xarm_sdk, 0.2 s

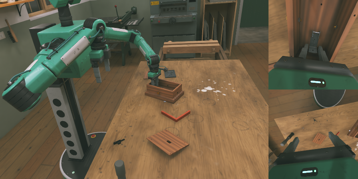R 388 -367 432, 0 0 -100, 0 100 0, 110. L 530 228 59, 0 0 -100, -46 -89 0, 37. Base. Camera 739 -1160 801, -23 85 -48, 97 21 -10
right.set_servo_cartesian([388.5, -366.7, 432.1, 179.8, -0.2, -179.9])
right.set_gripper_position(850)
left.set_servo_cartesian([530.3, 228.4, 59.1, -180.0, 0.2, -27.1])
left.set_gripper_position(290)
base.move(0.0, 0.0, 0.0)

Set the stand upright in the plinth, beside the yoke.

right.set_servo_cartesian([388.5, -366.8, 432.0, 179.9, -0.2, -179.9])
left.set_servo_cartesian([530.3, 228.1, 60.3, -180.0, 0.1, -27.1])
left.set_gripper_position(336)
base.move(0.0, -0.2, 0.0)
